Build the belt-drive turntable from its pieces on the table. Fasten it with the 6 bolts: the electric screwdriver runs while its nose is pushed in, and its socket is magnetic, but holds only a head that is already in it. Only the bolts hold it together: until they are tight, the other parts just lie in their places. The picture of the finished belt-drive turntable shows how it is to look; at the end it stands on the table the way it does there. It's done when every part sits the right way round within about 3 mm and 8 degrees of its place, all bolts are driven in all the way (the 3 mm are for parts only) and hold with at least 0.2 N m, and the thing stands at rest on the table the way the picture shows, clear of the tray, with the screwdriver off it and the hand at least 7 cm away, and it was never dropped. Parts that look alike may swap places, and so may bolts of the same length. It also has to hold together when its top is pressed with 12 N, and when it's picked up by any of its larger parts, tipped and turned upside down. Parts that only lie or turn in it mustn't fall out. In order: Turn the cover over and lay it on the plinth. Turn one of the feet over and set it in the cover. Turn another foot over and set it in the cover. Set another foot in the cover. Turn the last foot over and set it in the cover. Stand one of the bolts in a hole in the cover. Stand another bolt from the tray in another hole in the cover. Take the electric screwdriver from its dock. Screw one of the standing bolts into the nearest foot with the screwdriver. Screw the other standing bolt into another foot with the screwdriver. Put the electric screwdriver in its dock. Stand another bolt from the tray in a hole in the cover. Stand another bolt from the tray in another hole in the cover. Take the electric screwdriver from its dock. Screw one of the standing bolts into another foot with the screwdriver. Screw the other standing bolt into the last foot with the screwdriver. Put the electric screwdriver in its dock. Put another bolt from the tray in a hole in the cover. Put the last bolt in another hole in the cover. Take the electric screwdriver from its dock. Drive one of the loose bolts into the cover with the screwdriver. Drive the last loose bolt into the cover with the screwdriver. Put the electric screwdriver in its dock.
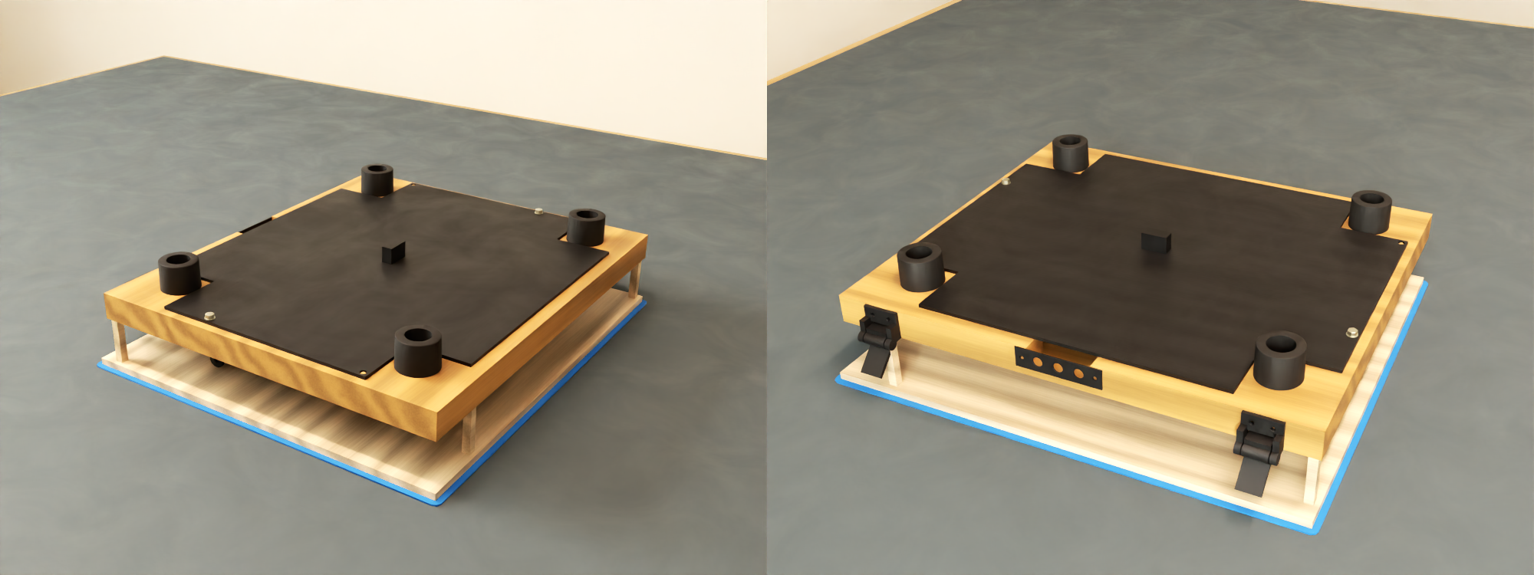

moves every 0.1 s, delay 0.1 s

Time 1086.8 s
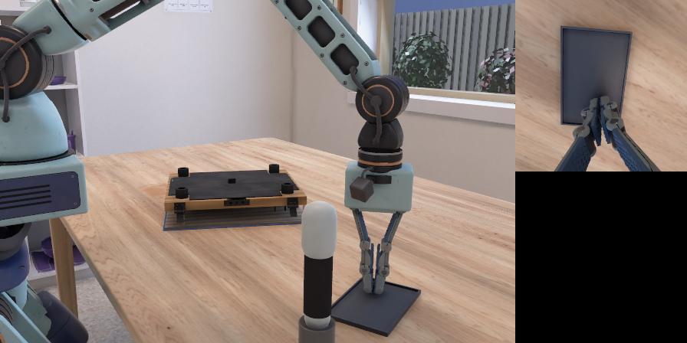C513 R547585428500600501403499524001e486455453

R501502498500500500507
R500501500
hold
hold
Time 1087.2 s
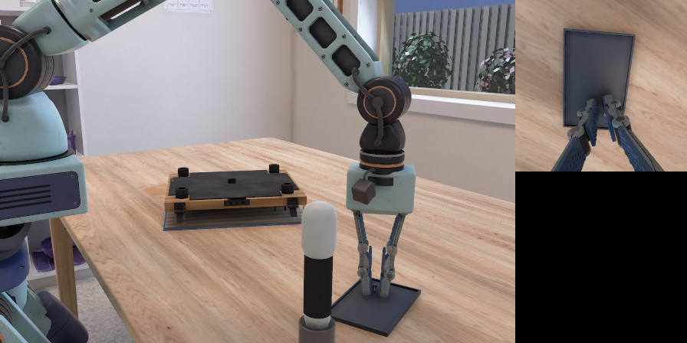C513 R547585427500600501403499524012e487456452

hold
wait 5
R500500501500500500513
R500497502
R501493505
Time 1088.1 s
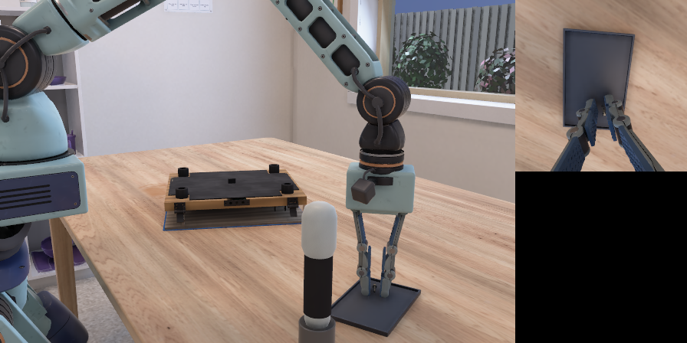C513 R547585428500600501403500524021e486456452

R502492508500501500500
R503494511
R503497510500501500500
R502498508
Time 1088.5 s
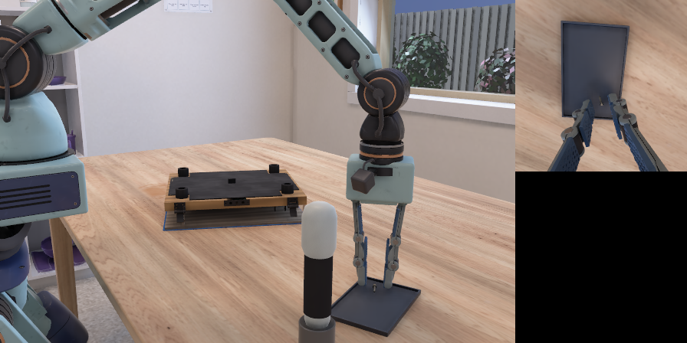C513 R548582431500600501403499525026e485455454

R501499504
hold
hold
R500500500
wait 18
R500500500500500500485
R500502501
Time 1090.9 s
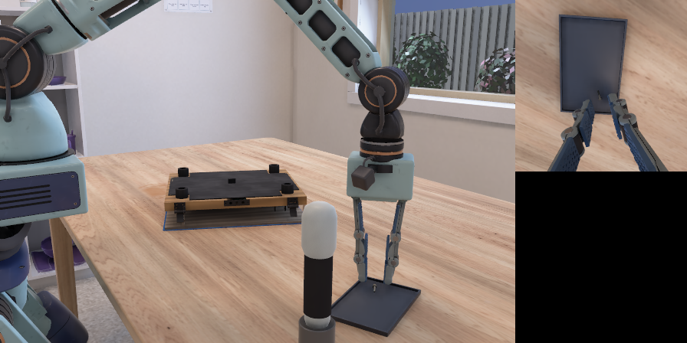C513 R548582433500600501403499525026e485454455

R500503502
R500503501
R500503500
R501504500
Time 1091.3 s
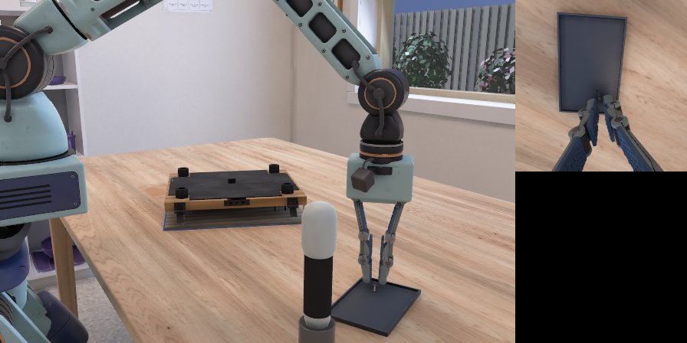C513 R548583433500600501403499525010e486455456

R501505500
R500504500
R499503500
R500503500
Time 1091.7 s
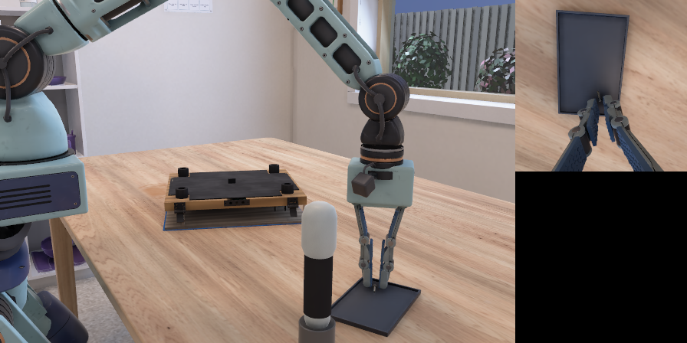C513 R548584433500600501403499525011e486456455

hold
R500500500
hold
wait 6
R500501500500500500489
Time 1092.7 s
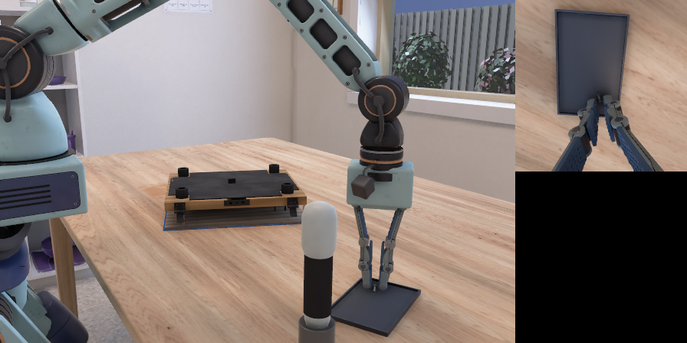C513 R548585433500600501403500525011e486457455

hold
hold
hold
hold
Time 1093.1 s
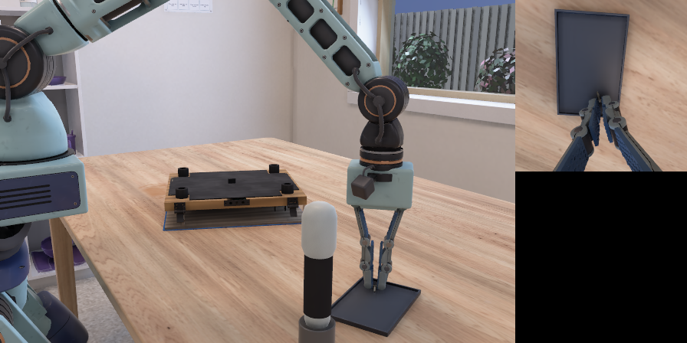C513 R548585433500600501403500525006e486457455

hold
hold
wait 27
R500495501
R500487504501500501500
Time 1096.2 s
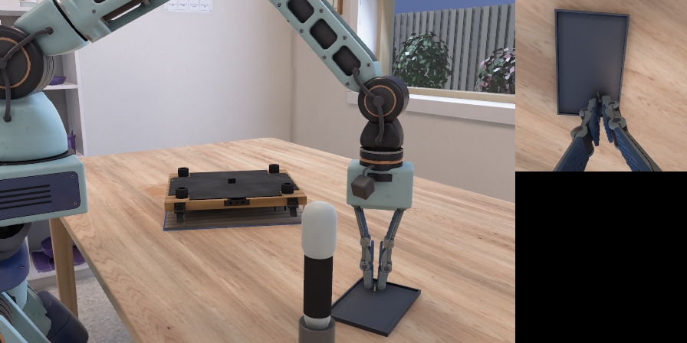C513 R548585433500600501403499525006e486457455

R500483510503498502500
R501484518506496504500
R502487526509494505500
R504489532511493506500
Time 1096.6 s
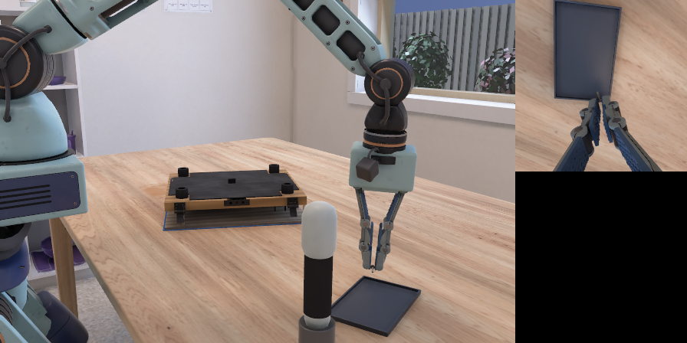C513 R549578439496600507402494521006e485454455

R505489539513492506500
R505490542514491507500
R503491542515491507500
R503493541516492506500
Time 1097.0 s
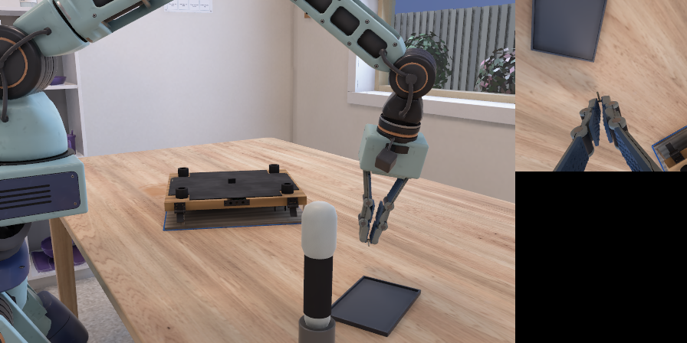C513 R550574456484596524402482506006e488458452

R501494540517492505500
R499494539516492505500
R498493540516492505500
R496493541517493504500
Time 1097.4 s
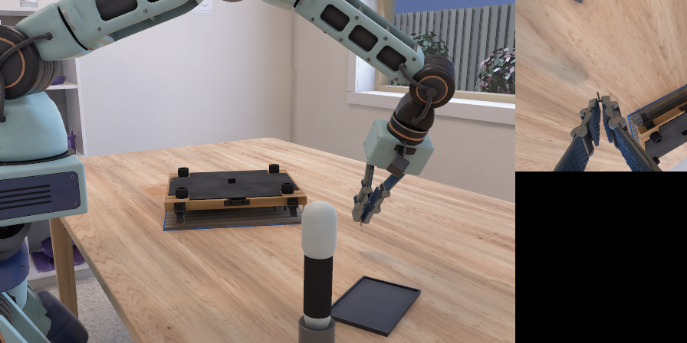C513 R551571474472586543404474489006e492467449

R494493541518493504500
R493493541518493503500
R491494540517494503500
R487493540517494503500
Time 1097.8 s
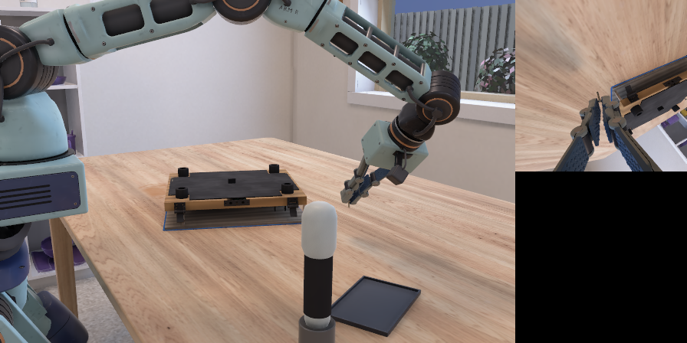C513 R548568492462571560408474471006e496476448

R484493539518495502500
R480494538518495502500
R479495536518495502500
R479496536518496502500
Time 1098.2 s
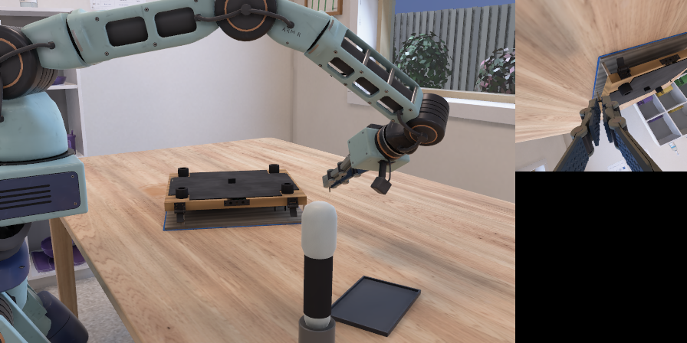C513 R540565509454552572412481457006e497482448

R479498534518497502500
R479498533517497502500
R480500529515497501500
R482502525513498501500
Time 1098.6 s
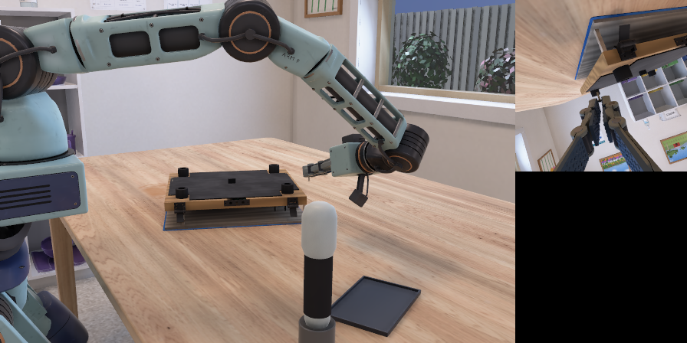C513 R531564525449530580415491449006e498489448

R486504521511499501500
R489505517509499500500
R493507510506500500500
R497510504
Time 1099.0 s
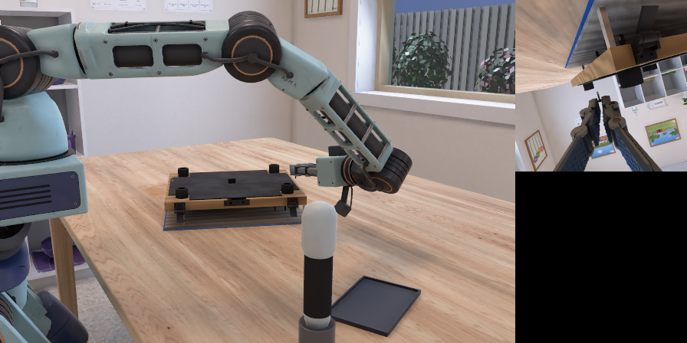C513 R525566533447517583416499446006e499496450

R499509500
hold
hold
hold
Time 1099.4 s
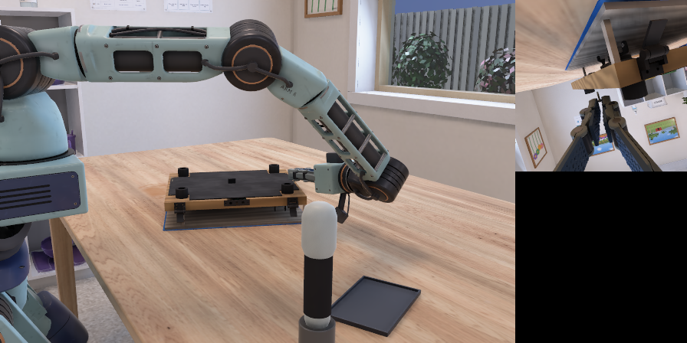C513 R525569534447516583415499447006e499499450

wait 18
R501501499
R502502498
R502503498
R501503499
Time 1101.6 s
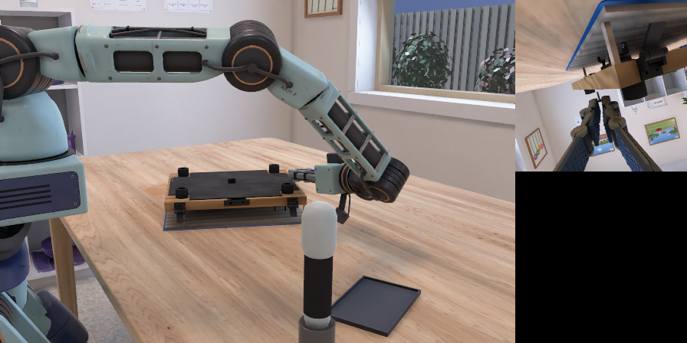C513 R525569533447516583415499447006e499500450

hold
R500502500
hold
hold
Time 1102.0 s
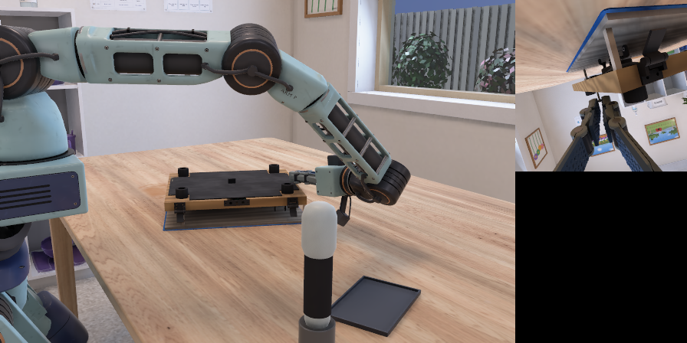C513 R525570533447516583415499447006e499501450

R500502500
R500503500
hold
R500500500500500500500
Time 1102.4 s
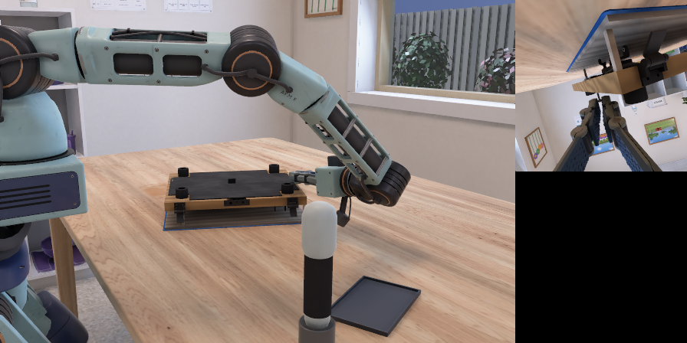C513 R525570533447515583415499447006e499502450

hold
hold
hold
hold
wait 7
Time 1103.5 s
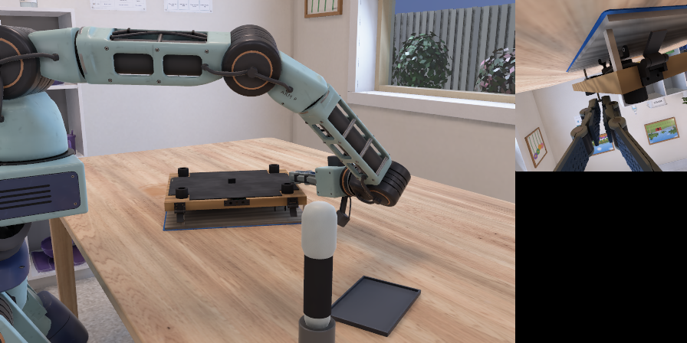C513 R525570533447515583415499447006e499502450

hold
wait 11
R499501500
hold
R499502500
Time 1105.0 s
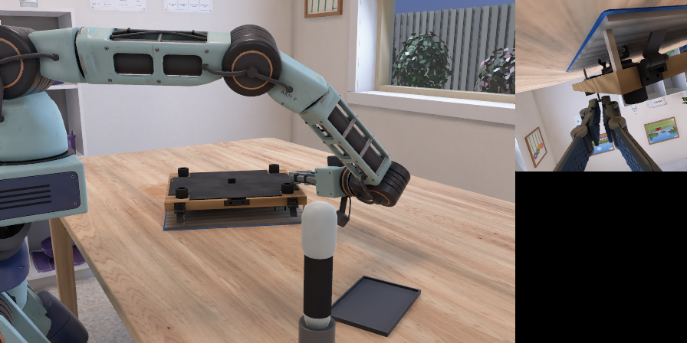C513 R525570533447515583415499447006e499501450

hold
hold
R500501500
R500501501
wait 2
R499500501
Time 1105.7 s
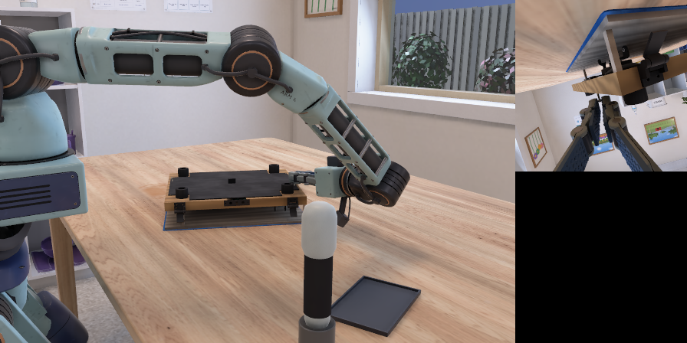C513 R525570533447515583416499446006e499502450

R499500500
hold
R500501500
R501501500
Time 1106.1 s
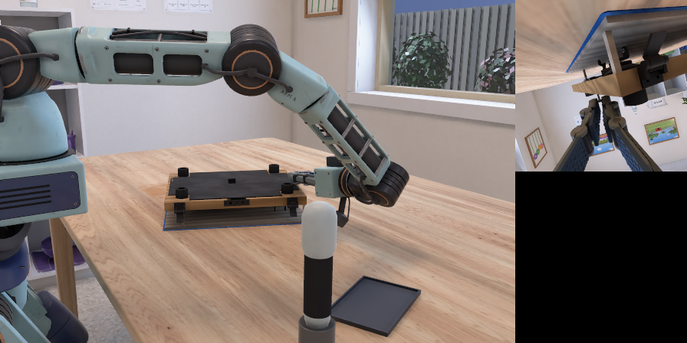C513 R525570533447516583415499447006e499501450

R501501500
R500502500
hold
hold
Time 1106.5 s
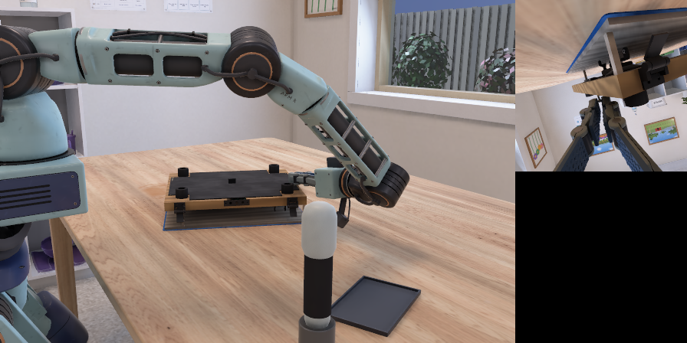C513 R525571533447515583416499446006e499502450

R500501500
hold
R500501500
R500501500
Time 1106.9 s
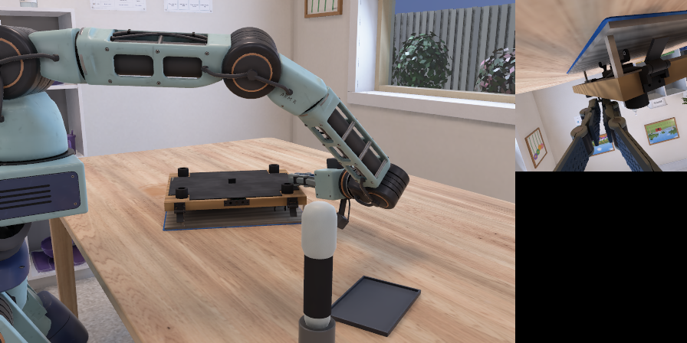C513 R525571533447515583415499447006e499502450

R500502500
hold
hold
hold
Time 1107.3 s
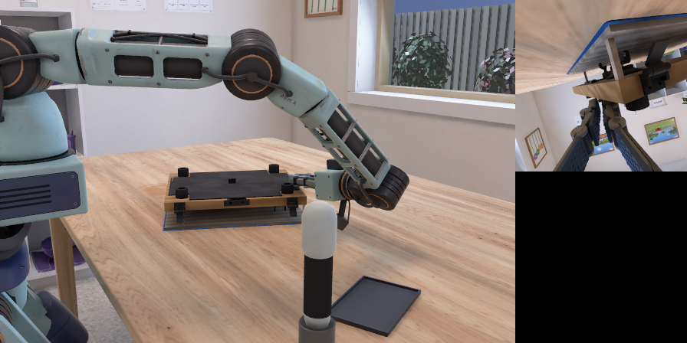C513 R525572533447515583416499447006e499503450

hold
hold
Re500502496
hold
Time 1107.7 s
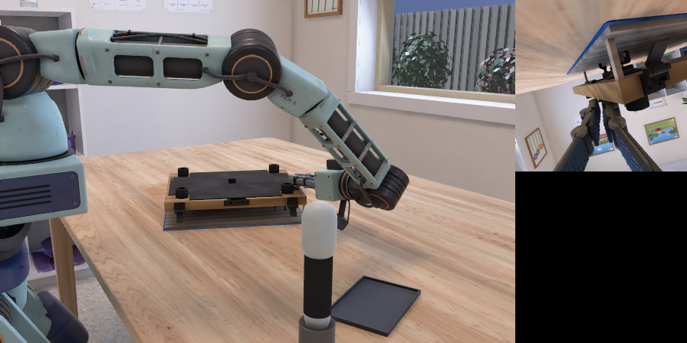C513 R525572533447515583416499446006e499503450

hold
hold
hold
hold
hold
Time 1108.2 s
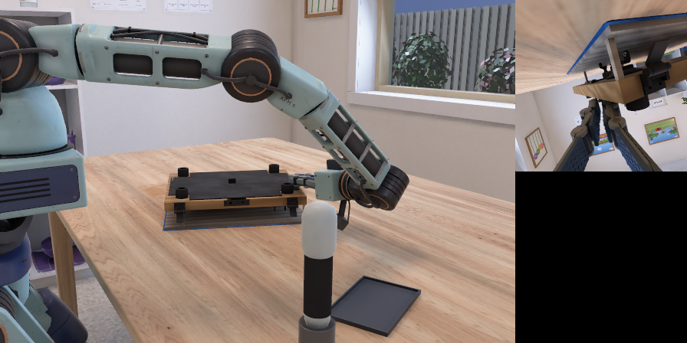C513 R525572533447515583415499447006e499504449

hold
hold
hold
hold
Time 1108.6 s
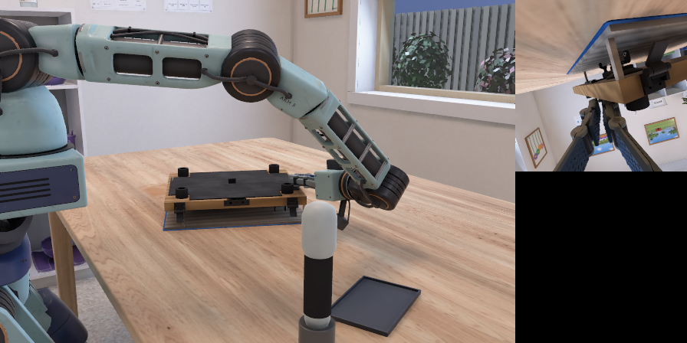C513 R525572533447515583415499447006e499504449

hold
hold
hold
hold
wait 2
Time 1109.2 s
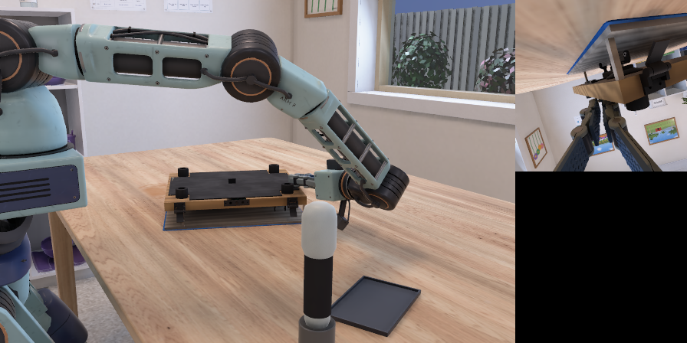C513 R525572533447515583415499447006e499504449

R500500500500500500514
R500500500500500500507
hold
hold
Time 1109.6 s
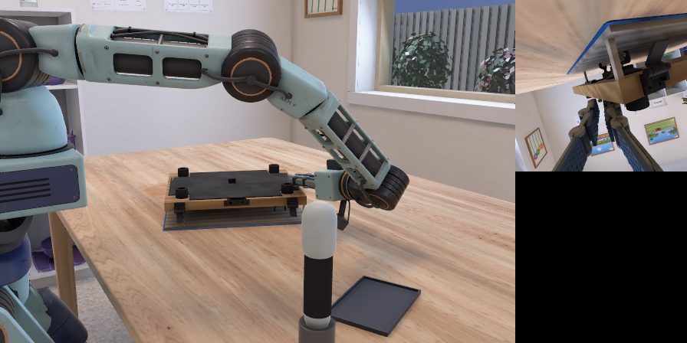C513 R525572533447515583415499447016e499504449

hold
hold
hold
hold
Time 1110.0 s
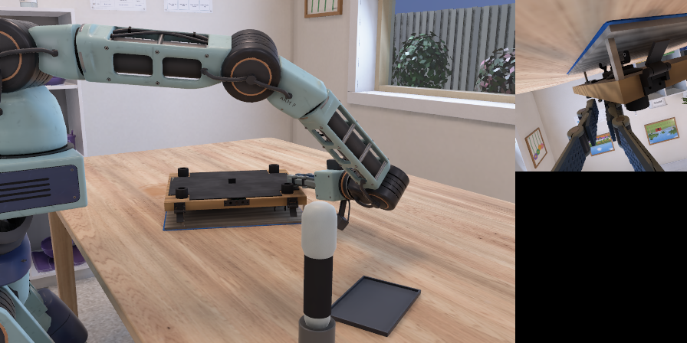C513 R525572533447515583415499447013e499504449

hold
hold
hold
hold
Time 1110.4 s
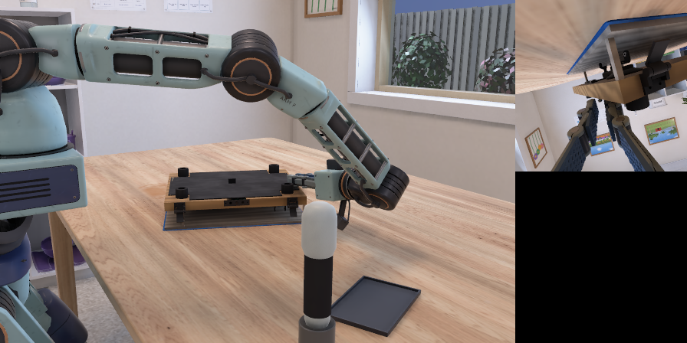C513 R525572533447515583415499447013e499503449

hold
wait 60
R500500500500500500540
R500494499500500500540
R500485499500500500540
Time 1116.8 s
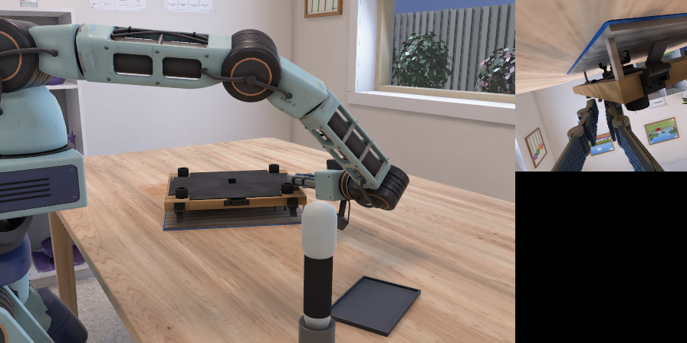C513 R525572533447515583416499447017e499504449

R500474497499499499532
R500466495499499498500
R500460489499500497500
R500458483498499496500
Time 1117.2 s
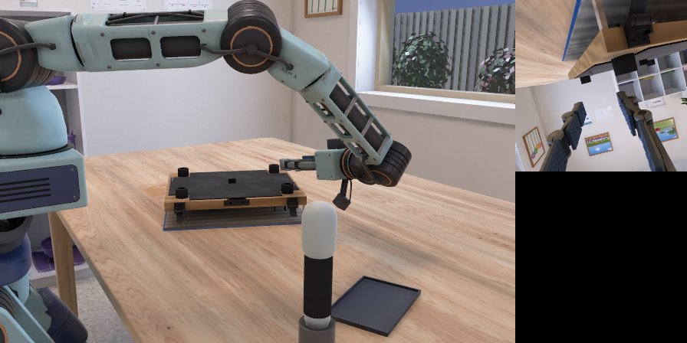C513 R525559531447517583416500446053e499493447

R500458476497498493500
R500460467496498491500
R499465459496498490500
R500472455495497489500
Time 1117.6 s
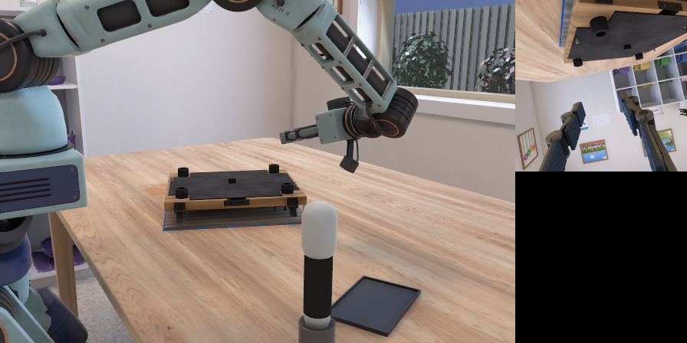C513 R525541519449528581417508445056e495471440

R500478452494496488500
R501482449494496488500
R501485447494495487500
R500488448493495487500
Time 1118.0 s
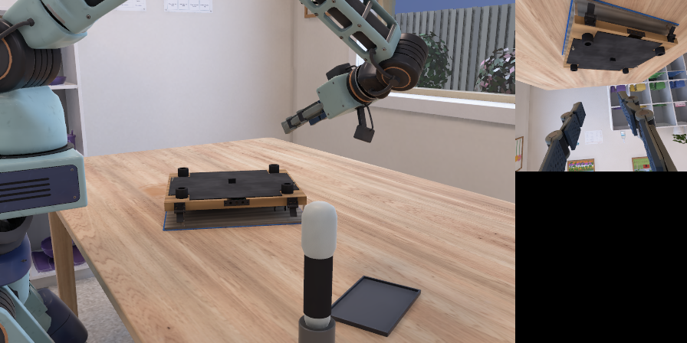C513 R525532497452544576422518441056e486453432

R499490449493495487500
R498491447493494487500
R498493447493494488500
R497495449493494488500
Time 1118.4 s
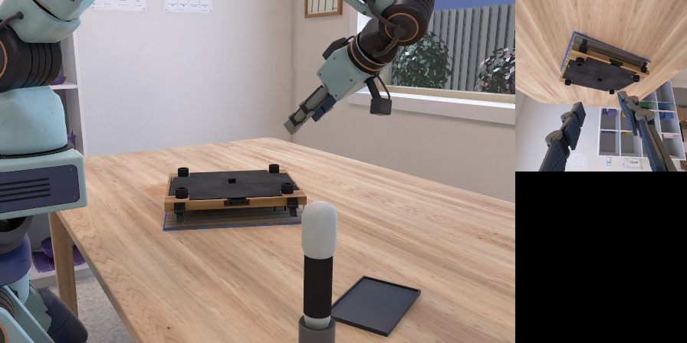C513 R524527474458561567431526433056e477442427

R496496449492493488500
R495497450492493489500
R495498449492492488500
R496499448491492488500
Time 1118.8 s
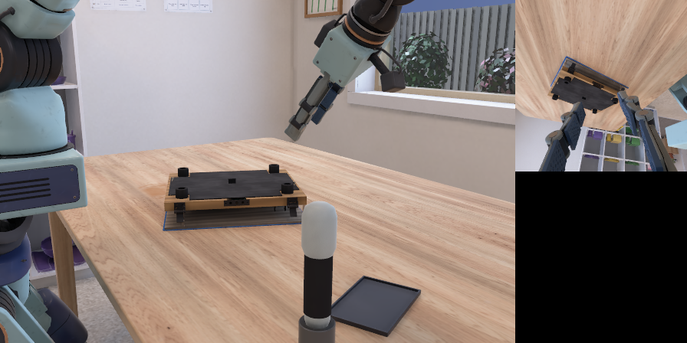C513 R522525452464575556443530424056e469435423

R496500447491493489500
R495499449491493490500
R496499449491492490500
R497499450491491490500
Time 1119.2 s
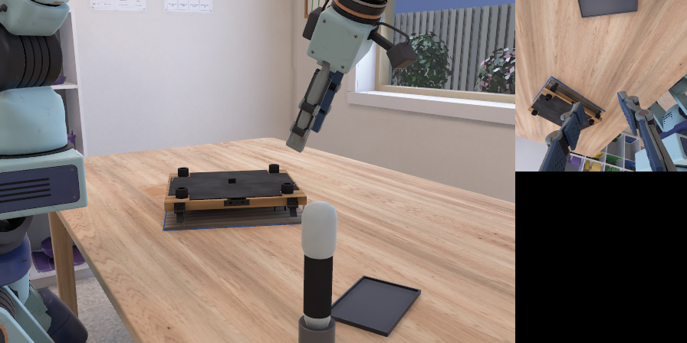C513 R520525429473587542457528414056e461429421

R498500449491492490500
R500500447490492490500
R500500448490491491500
R499499449490491491500
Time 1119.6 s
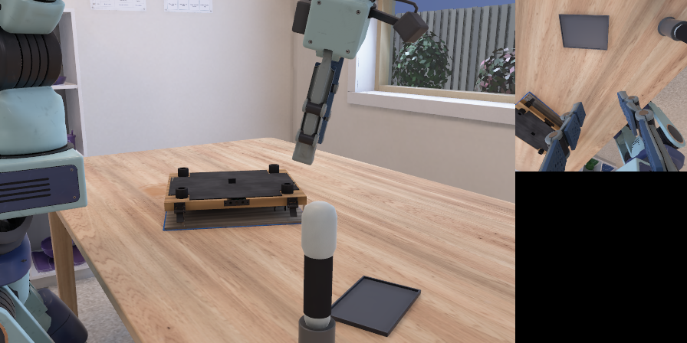C513 R519525406482595527473521406056e456426418

R497498449490492491500e486495492
R496498451490492492500
R497499454490492493500
R499499460491493494500
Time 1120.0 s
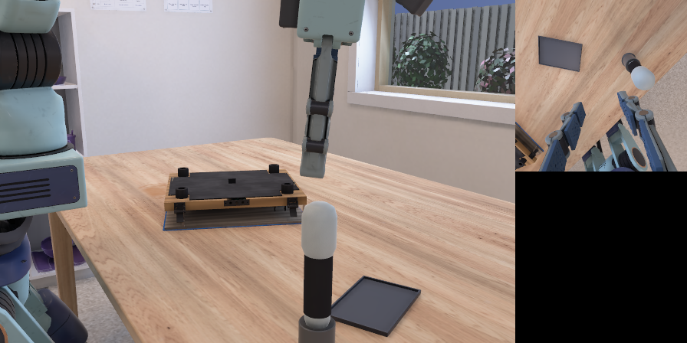C513 R518524384492599511487510401056e451424415

R499499467493494495500
R499500472494495496500
R499503479495497497500
R500507489
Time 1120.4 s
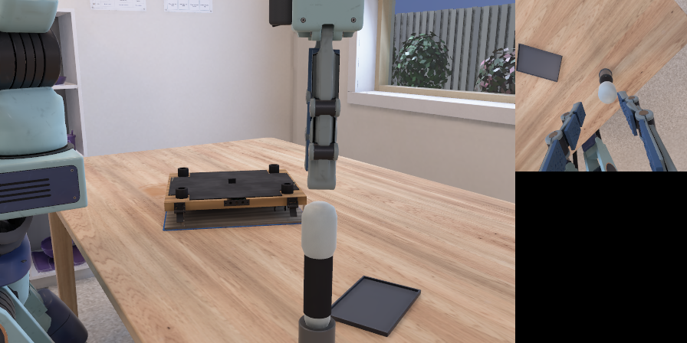C513 R517524370499600501496501400056e448424413

R500506495499499500500
R500503498499500500500
hold
hold
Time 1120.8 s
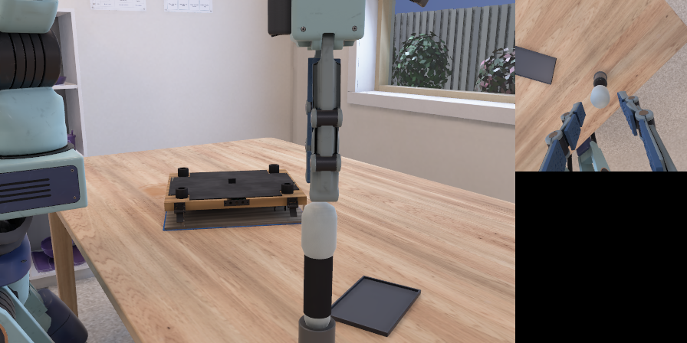C513 R517526368500600499497499400056e449424412

hold
hold
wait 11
R500505500
R500513501
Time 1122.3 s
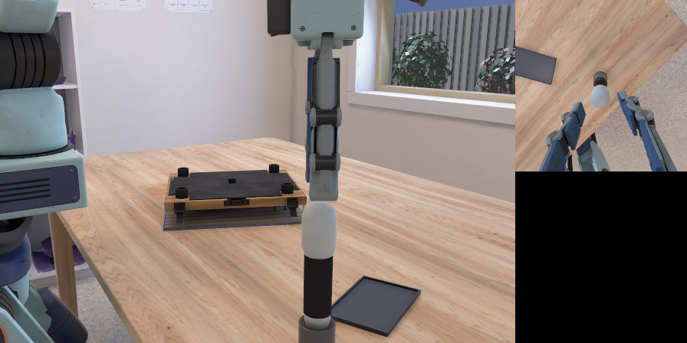C513 R517526368500600499497499400056e449424413

R501518502501500501500
R502520502
R501520500
R500517499
